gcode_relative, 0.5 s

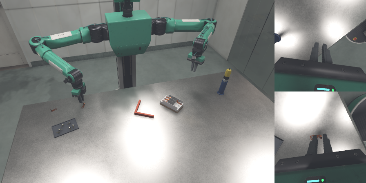R 430 -426 42, 0 0 -100, -89 45 0, 16. L 434 400 153, 0 0 -100, -81 -58 0, 11. Base. Camera 1457 -287 943, -74 19 -65, 25 97 -1

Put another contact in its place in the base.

T1 G91 G1 X4.2 Y7.0 Z-18.6 A0.2 B0.1 C0.7 S15.7
